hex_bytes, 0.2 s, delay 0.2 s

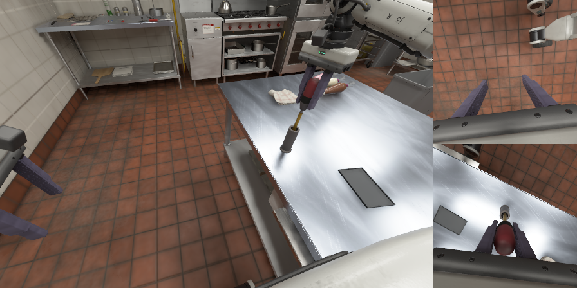R 294 287 482, 0 100 0, -51 0 86, 36. L -360 345 148, 0 100 0, 32 0 -95, 86. Base. Head -18 45. Camera 513, 0 71 71, 100 0 0

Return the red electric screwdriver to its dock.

80C802979800800800CCA800800800800800800546800800800800800
